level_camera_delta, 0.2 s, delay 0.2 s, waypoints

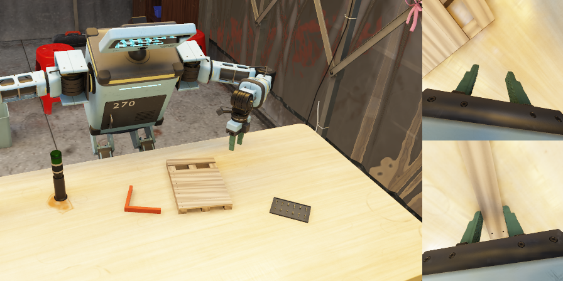R -716 1135 1215, 0 100 0, 8 0 100, 39. L 190 1027 1594, 0 100 -1, 57 1 82, 52. Base. Camera 1150, 5 54 84, 100 -9 0

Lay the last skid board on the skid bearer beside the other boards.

R500495500499500500489 L500500500 B499500500
